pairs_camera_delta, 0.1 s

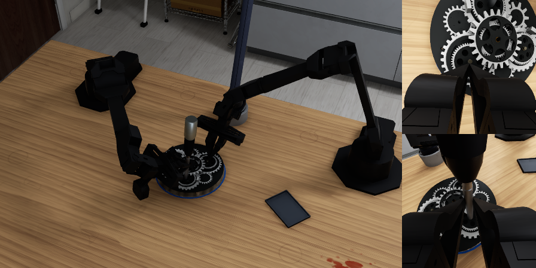R -46 91 1583, 66 7 74, 58 59 -57, 11. L 30 66 1674, -29 86 43, -88 -41 23, 0. Camera 1231, -1 -73 -68

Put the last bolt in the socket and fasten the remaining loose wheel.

R: grip=-10 | L: position x=+0 y=+0 z=+0 grip=+1
